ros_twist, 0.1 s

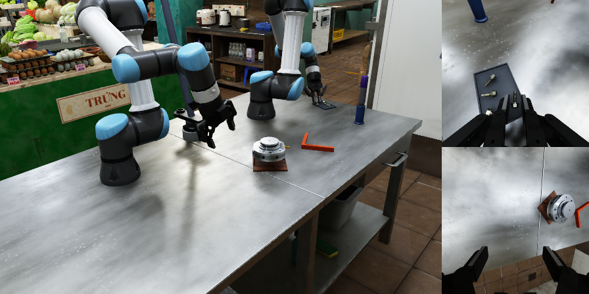R 463 -264 231, -1 34 -94, 1 94 34, 85. L 190 749 33, 49 -46 -74, -68 -73 0, 20. Camera 1184 -959 673, -65 62 -43, 70 71 -4

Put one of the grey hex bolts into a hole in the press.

right_twist: {linear: {x: 0.000, y: 0.000, z: 0.000}, angular: {x: 0.00, y: 0.00, z: 0.00}}
right_gripper: {position: 0.085}
left_twist: {linear: {x: 0.000, y: 0.000, z: 0.000}, angular: {x: 0.00, y: 0.00, z: 0.00}}
left_gripper: {position: 0.000}
